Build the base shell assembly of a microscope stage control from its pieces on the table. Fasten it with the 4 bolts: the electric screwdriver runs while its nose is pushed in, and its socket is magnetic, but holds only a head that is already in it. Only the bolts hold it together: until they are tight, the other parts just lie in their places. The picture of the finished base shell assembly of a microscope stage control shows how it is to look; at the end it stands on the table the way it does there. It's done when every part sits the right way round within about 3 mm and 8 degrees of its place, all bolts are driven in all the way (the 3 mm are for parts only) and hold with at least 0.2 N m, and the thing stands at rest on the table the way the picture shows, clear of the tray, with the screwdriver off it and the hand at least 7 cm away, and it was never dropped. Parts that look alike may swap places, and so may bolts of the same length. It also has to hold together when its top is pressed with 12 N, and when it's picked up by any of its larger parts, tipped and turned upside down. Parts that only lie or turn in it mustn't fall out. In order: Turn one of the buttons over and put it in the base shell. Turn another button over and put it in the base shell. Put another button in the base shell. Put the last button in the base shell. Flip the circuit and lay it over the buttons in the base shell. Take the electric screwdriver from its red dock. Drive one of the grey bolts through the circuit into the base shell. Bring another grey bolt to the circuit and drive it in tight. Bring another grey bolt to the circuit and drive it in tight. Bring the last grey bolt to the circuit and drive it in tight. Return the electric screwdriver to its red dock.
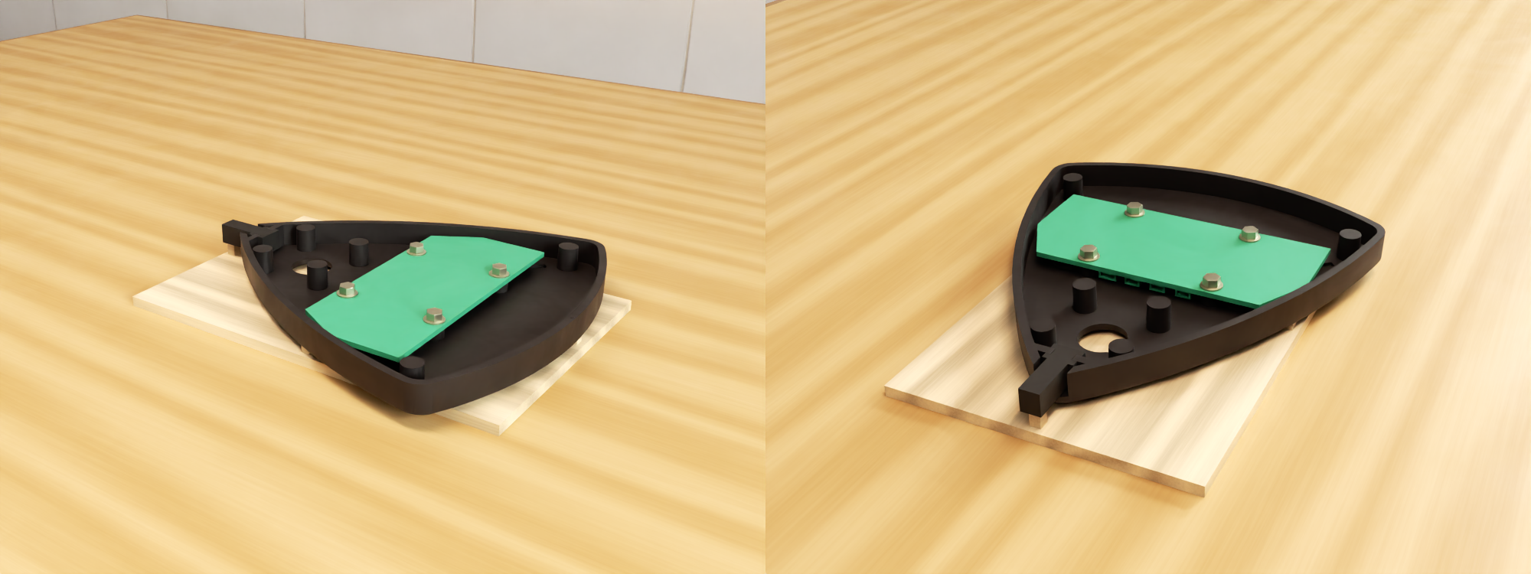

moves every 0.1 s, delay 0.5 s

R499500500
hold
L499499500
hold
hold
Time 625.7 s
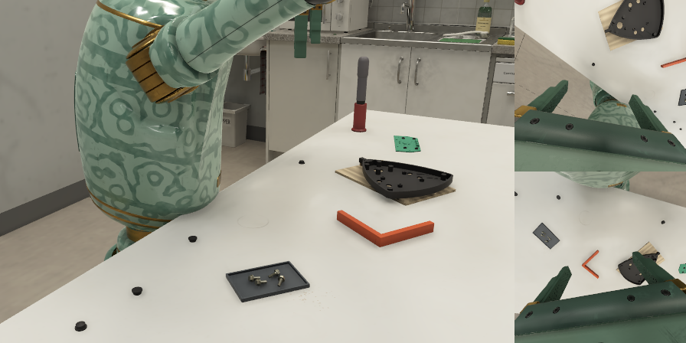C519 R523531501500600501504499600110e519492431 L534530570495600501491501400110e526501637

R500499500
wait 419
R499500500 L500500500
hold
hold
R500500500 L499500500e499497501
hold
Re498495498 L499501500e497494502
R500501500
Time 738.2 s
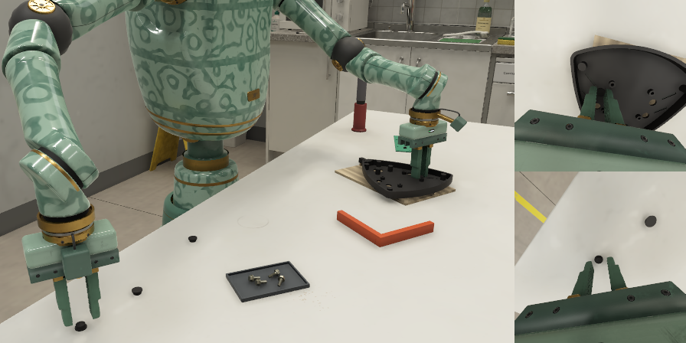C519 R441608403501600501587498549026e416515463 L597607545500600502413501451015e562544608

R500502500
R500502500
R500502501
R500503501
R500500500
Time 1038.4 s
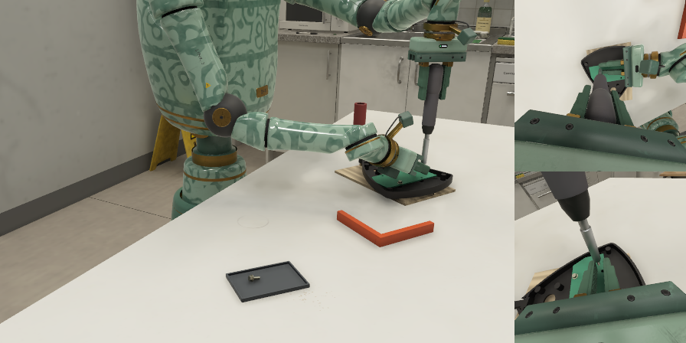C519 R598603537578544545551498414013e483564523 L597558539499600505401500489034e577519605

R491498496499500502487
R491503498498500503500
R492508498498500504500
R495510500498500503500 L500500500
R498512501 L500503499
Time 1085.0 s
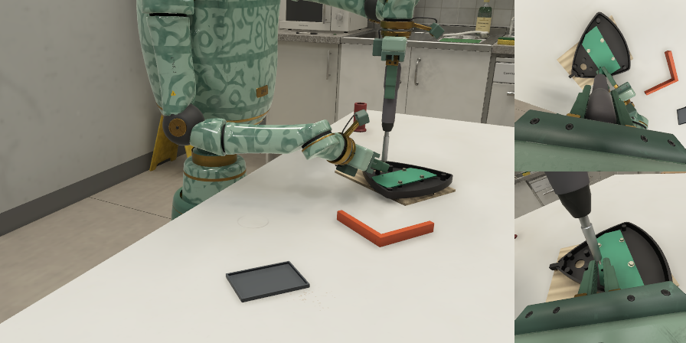C519 R575602540578543545551497414013e461570528 L574558541495600501469500405034e583513612

R493496497
R491495495500500500503
R493497493500500501500
R495498491499500502487
R498502488498500504500
R501506487498500504500 L500500500
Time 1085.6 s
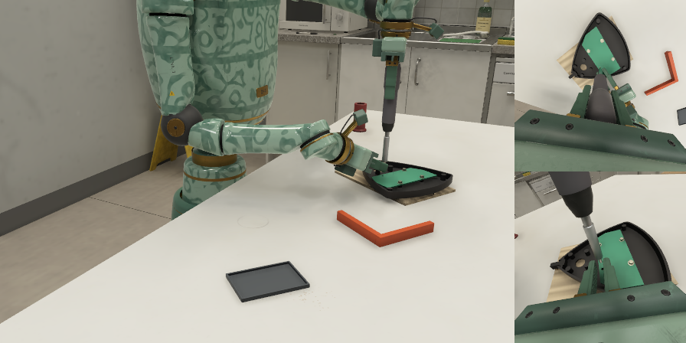C519 R573601539578544545551497414013e459570528 L573558541495600501469500405034e583513612

R502510492498500503500 L500502501
R502512498 L499504501
R502510501 L499507501
R501505501 L500509501
R500503501 L500507501
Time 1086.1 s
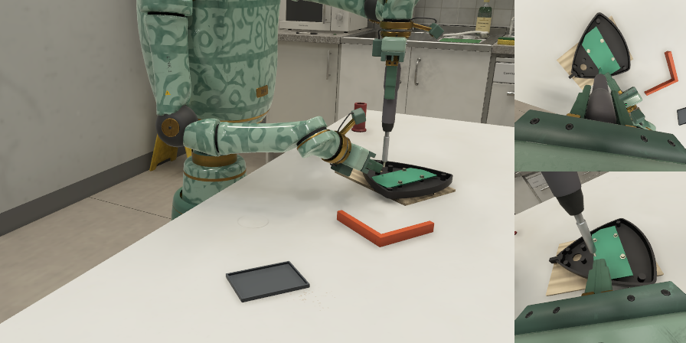C519 R571602534576548544551498414000e457570525 L573558541495600501469500405034e583513612

L500504501
hold
R499503500
hold
hold
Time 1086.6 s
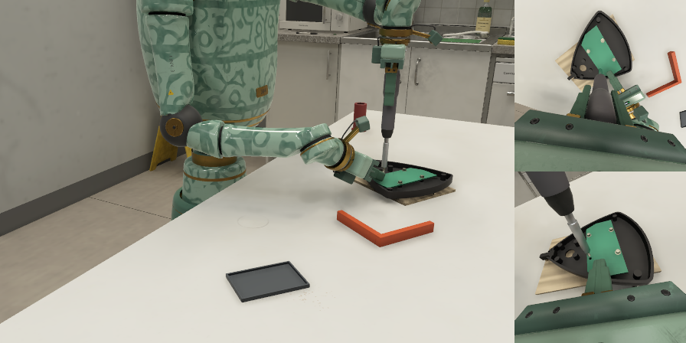C519 R572606533576549543551497414000e460570524 L573562541495600501469500405034e582515612

hold
hold
hold
hold
L500499500
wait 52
L499499500
hold
L499500499
L499501500
L500502500
L500501500
L500500500
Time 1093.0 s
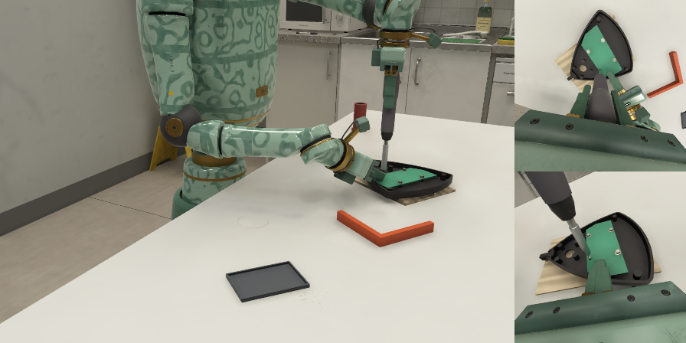C519 R573606533576549543550497414000e460570524 L573563541495600501469500405034e582516613

hold
hold
hold
hold
L500500500
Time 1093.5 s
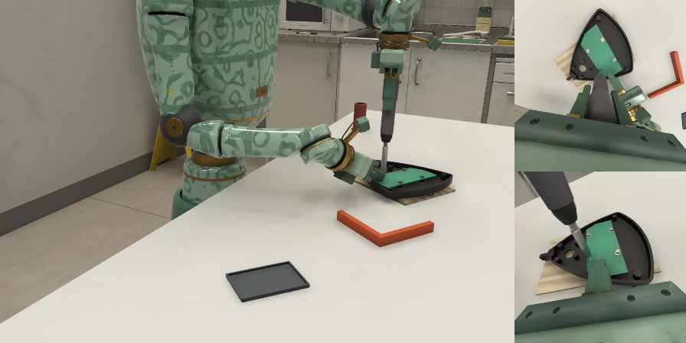C519 R573606533576549543550497414000e460570524 L573564541495600501469500405034e582517612

L500501500e498505500
L500502500
L500503500
L500503500
L500503500
L500505500
L500505500
hold
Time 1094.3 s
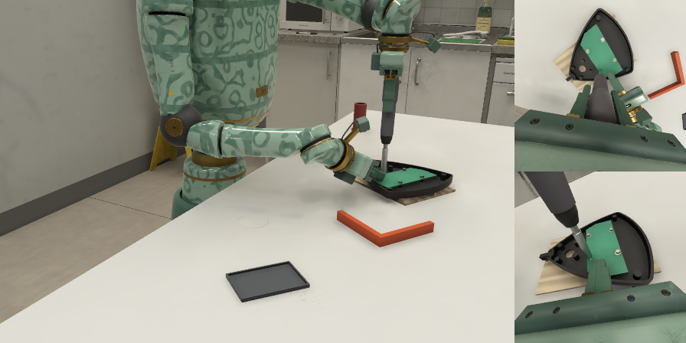C519 R572606533576549543550497414000e460570524 L573565541495600501469500405034e581519612

L500504500
hold
L500504500
hold
L500504500
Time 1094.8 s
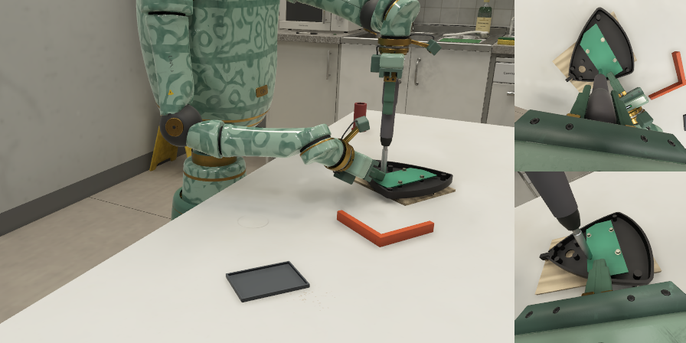C519 R572606533576549543550497414000e460570524 L573566541495600501469500405034e581519612

hold
hold
L500504500
hold
hold
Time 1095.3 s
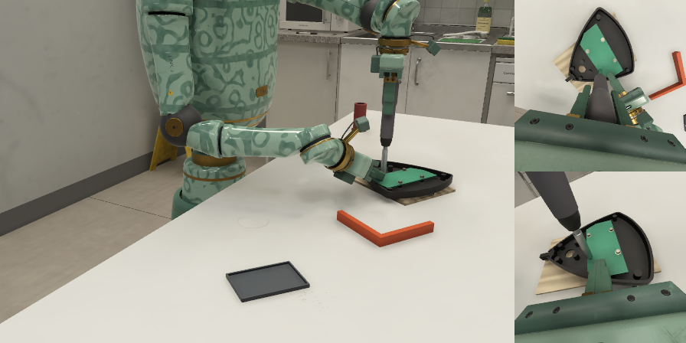C519 R572606533576549543550497414000e460570524 L573567541495600501469500405034e581520612

hold
L500504500
hold
hold
L500504500
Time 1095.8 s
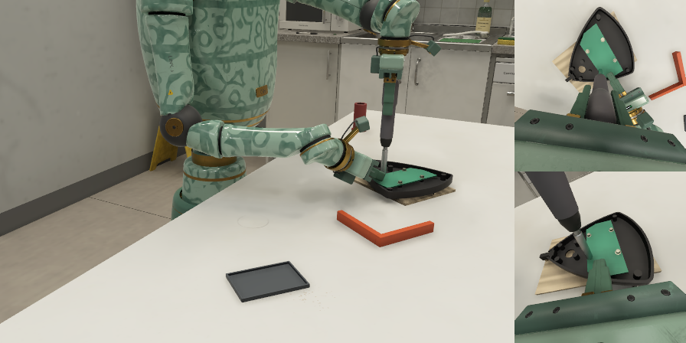C519 R572606533576549543550497414000e460570524 L573567541495600501469500405034e581520612

hold
hold
L500504500
L500505500
hold
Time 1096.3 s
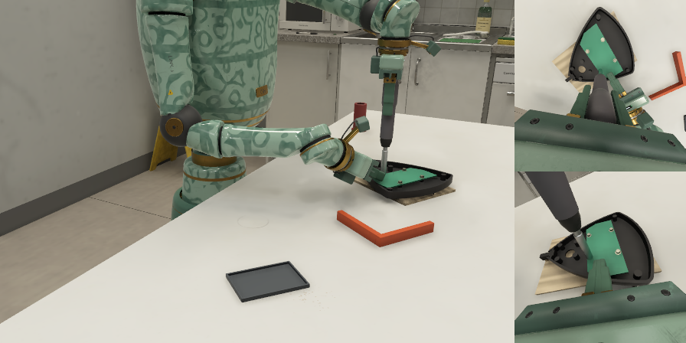C519 R572606533576549543550497414000e460570524 L573567541495600501469500405034e581520612

L500504501
hold
hold
L500504500
L500505500
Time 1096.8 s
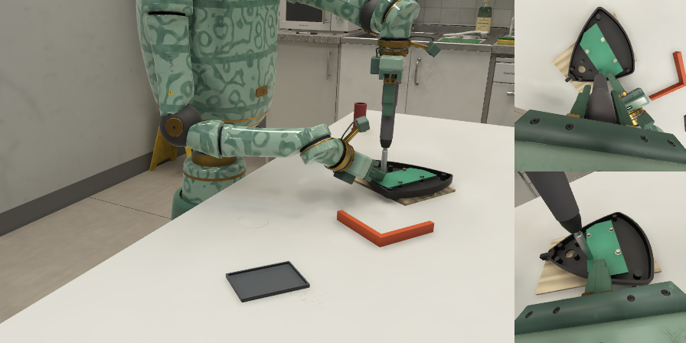C519 R572606533576549543550497414000e460570524 L573567541495600502469500405034e580520612

hold
hold
hold
hold
hold
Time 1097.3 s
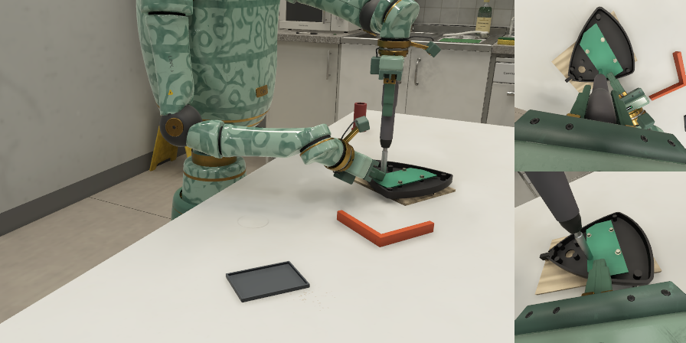C519 R572606533576549543550497414000e460570524 L573567541495600501469500405034e581520612

L500505500
hold
hold
hold
hold
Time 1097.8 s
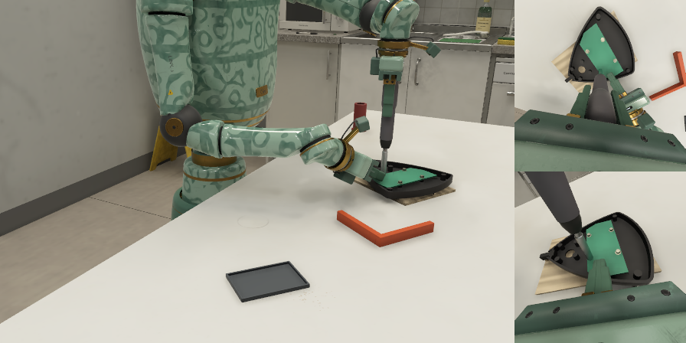C519 R572606533576549543550497414000e460570524 L573568541496600501469500405034e580520612

hold
hold
hold
hold
hold
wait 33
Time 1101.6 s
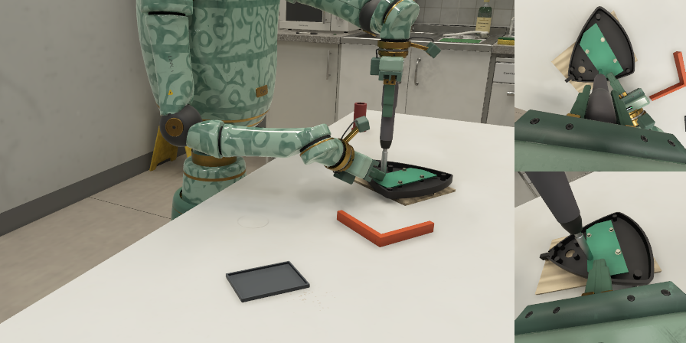C519 R572606533576549543550497414000e460570524 L573568541495600501469500405034e580520612

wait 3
L500501501
L500497501
L500492501
L500487503
R498500500 L500482510
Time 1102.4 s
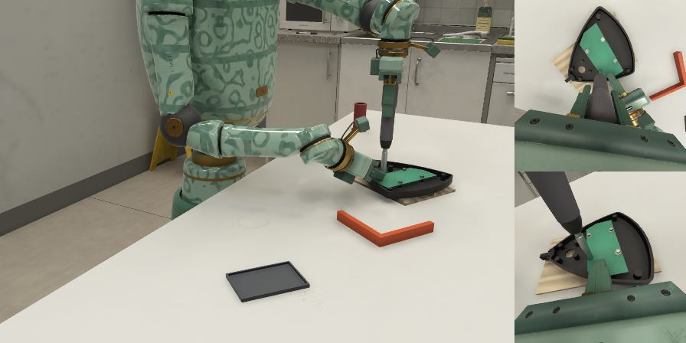C519 R572606533576549543550497414000e460570524 L573568541495600501469500405034e580520612

R497496500 L501484520
R497488498 L502488533
R495479496 L502491545e513497542
R492472491 L502492550
R489468486 L503492551501499501500
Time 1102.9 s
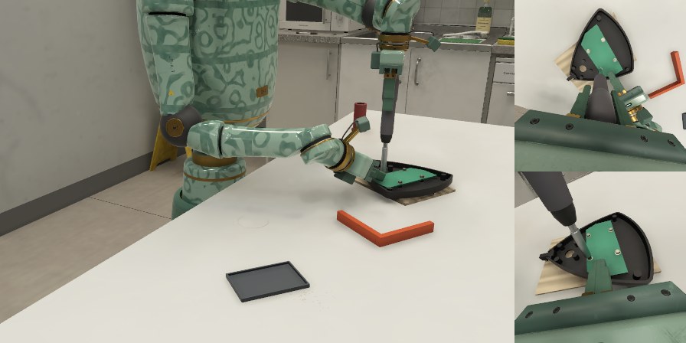C519 R572606532576549543551497414000e460570524 L573563542495600501469500405034e582518613

R488465481e492496482 L503491551
R488463478 L503491551
R488462477 L503491552e497494552
R488465479 L502492552
R491474484 L502493552501499500500
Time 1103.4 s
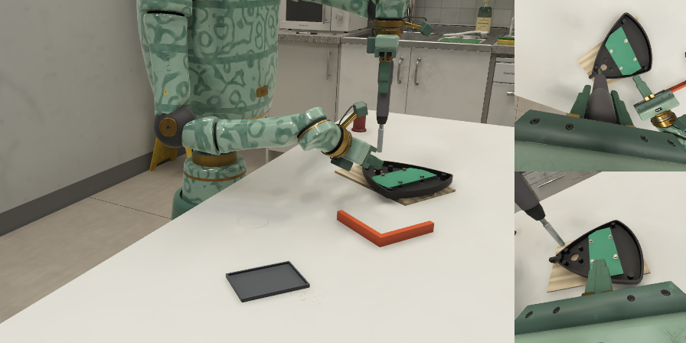C519 R569594528576550543550497414000e456569519 L575558566495600501470499405034e589514636

R494484489 L502493551
R497492495 L502493551
L502493552
L501493551
L502493551500499500500
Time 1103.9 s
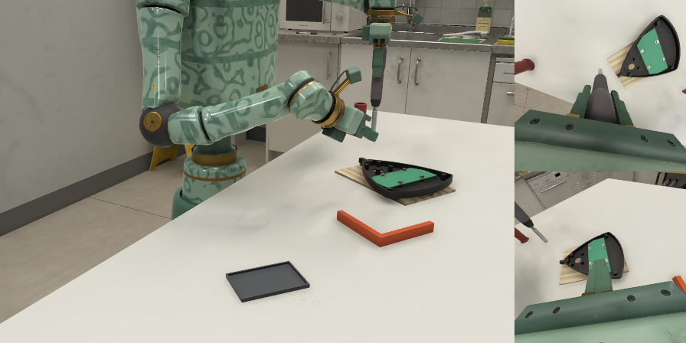C519 R563576518576550543550497414000e452565509 L577554591495600501470499405034e588511659

L502493551
L501493552
L502492551
L503491551
L503492550501499500500
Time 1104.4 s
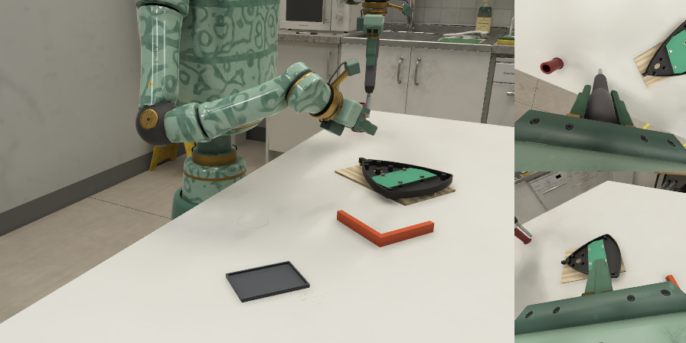C519 R562574516575550543551497414000e452564505 L578551618495600501471499404034e577504688

L503492545
L503493533
L502495521
L501497510
hold
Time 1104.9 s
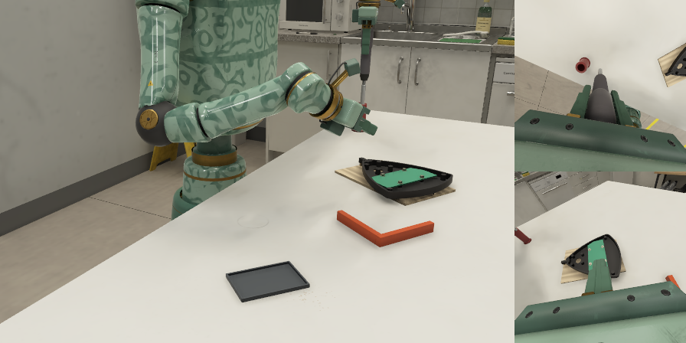C519 R562574516575550543551497414000e452564505 L580547649495600501472499404034e548487713

hold
hold
L499499500
hold
hold
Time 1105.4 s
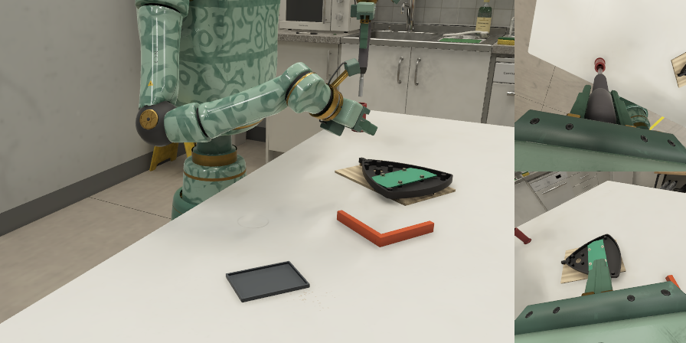C519 R562574516575550543551497414000e452564505 L581545659495600501472500404034e539482716

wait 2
L500500500
L500504500
L501510500
L502516500
L501522500
L501526500
L500527500e507509498
L499527500
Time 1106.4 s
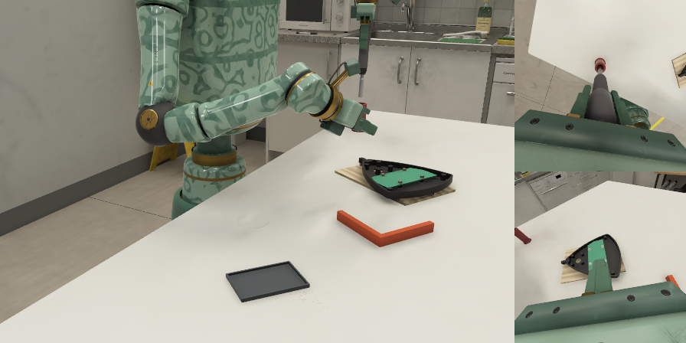C519 R562574516575550543551497414000e452564505 L581546659495600501472500404034e539482716

L498522499
L499515500
L499507500
L499502500
hold
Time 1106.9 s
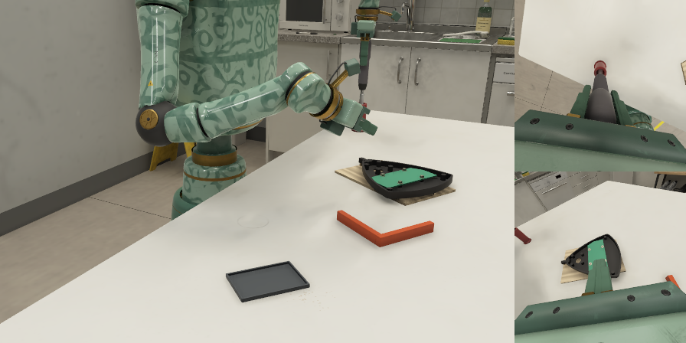C519 R562574516575550543551497414000e452564505 L582561659495600501472500404034e543486715

hold
hold
hold
L500499500
L500501501
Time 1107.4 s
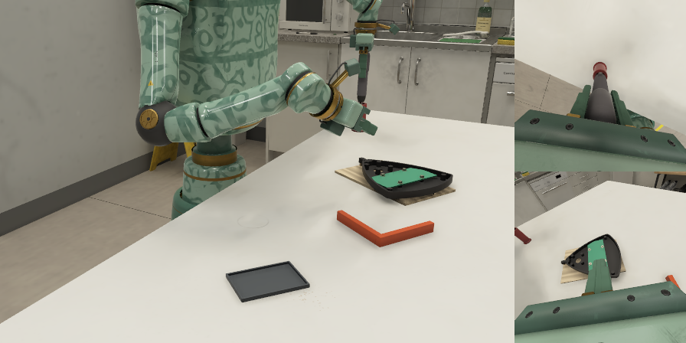C519 R562574516575550543551497414000e452564505 L582567659495600501472500404034e545487715

L499502501
L499503500
L499503500
L499502500
L499502500
L500503500
L500504500
L499503500
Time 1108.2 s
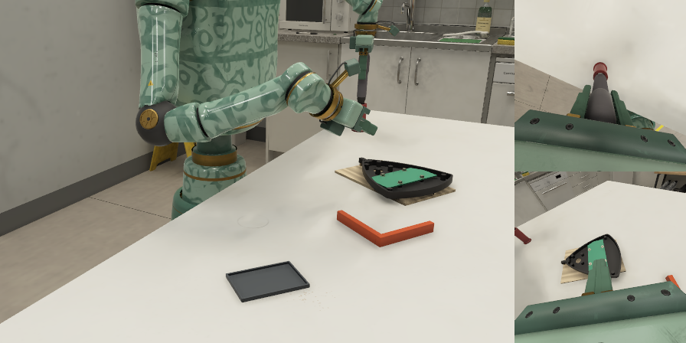C519 R562574516575550543551497414000e452564505 L582568659495600501472500404034e545487714

hold
L500499500
hold
hold
hold
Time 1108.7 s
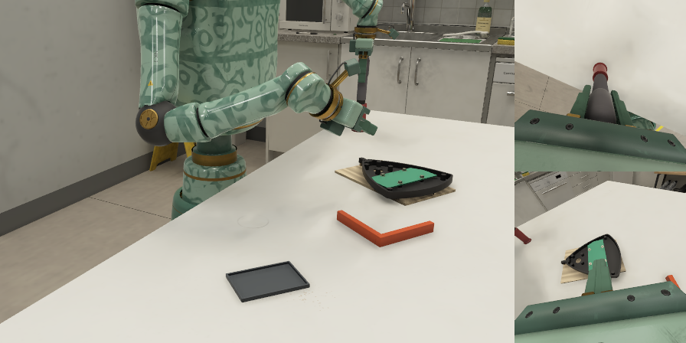C519 R562574516575550543551497414000e452564505 L582571659495600501472500404034e546487714

hold
hold
hold
L500500500500500500530
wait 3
L500496501
L500489501
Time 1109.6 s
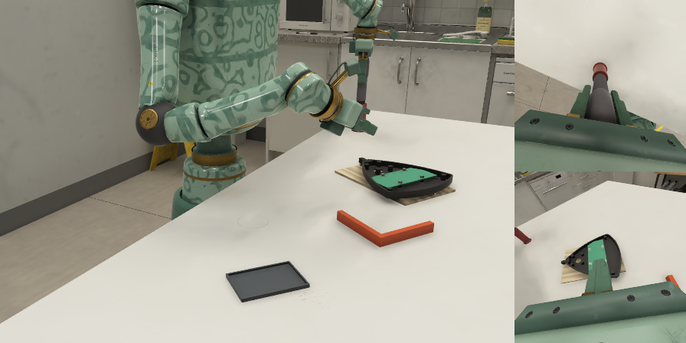C519 R562574516575550543551497414000e452564505 L582571659495600501472500404049e546487714

L500477501
L500465500
L500459500
L499456500
L499462500
L500473500
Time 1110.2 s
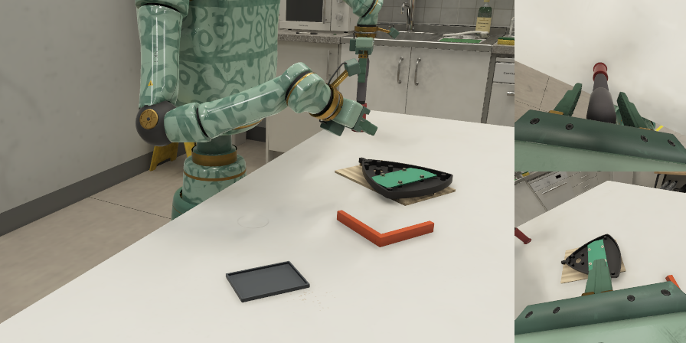C519 R562574516575550543551497414000e452564505 L582568659495600501472500404064e544486715

L500484500
L500493500e500503500
hold
hold
hold
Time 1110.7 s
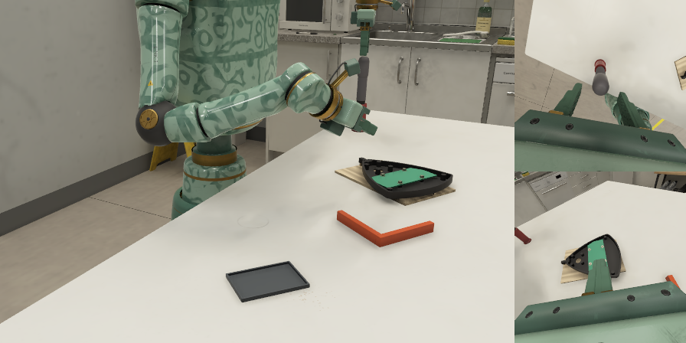C519 R562574516575550543551497414000e451564505 L582547659495600501472500404064e539481716

hold
hold
hold
hold
hold
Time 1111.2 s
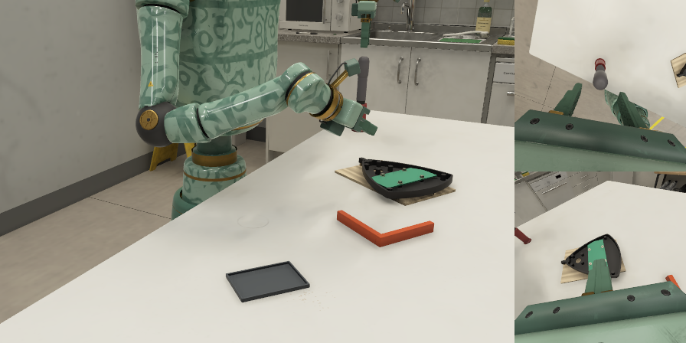C519 R562574516575550543551497414000e452564505 L582544659495600501472500404064e539482716

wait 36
R500500500500500500540
R500500500500500500540
R500499500500500500540
R499499500500500500529
hold
hold
hold
hold
hold
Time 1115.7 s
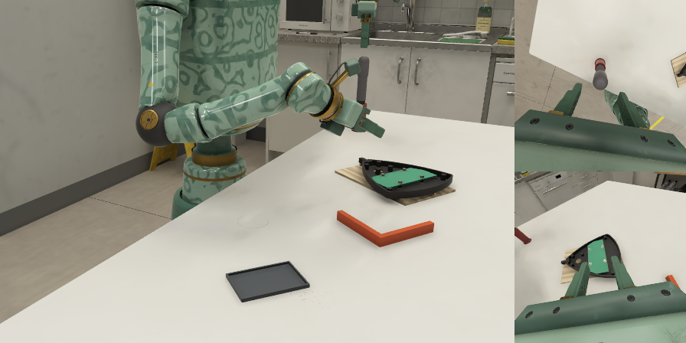C519 R562574516575550543551497414060e452564505 L582544659495600501472500404064e539482716

hold
hold
hold
hold
hold
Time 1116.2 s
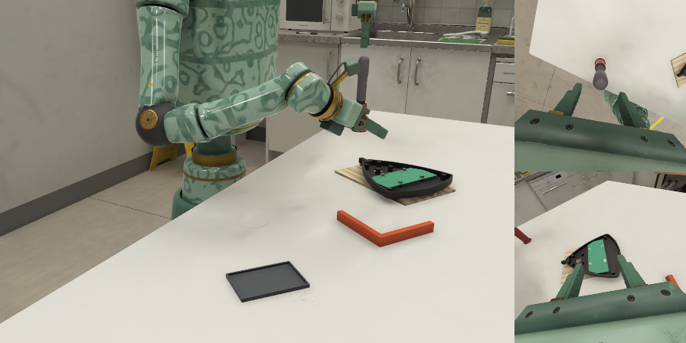C519 R562574516575550543551497414060e451564505 L582544659495600501472500404064e539482716

hold
hold
hold
hold
hold
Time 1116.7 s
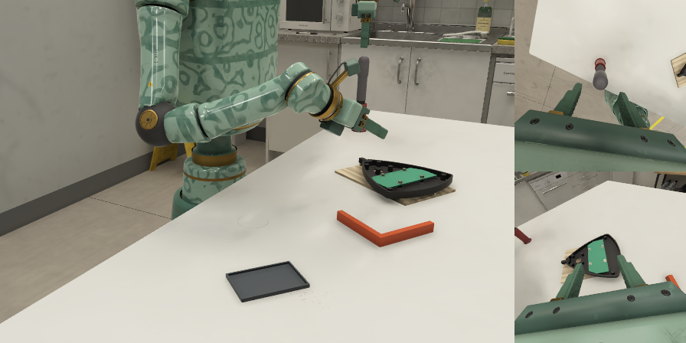C519 R562574516575550543551497414060e451564505 L582544659495600501472500404064e539482716

done
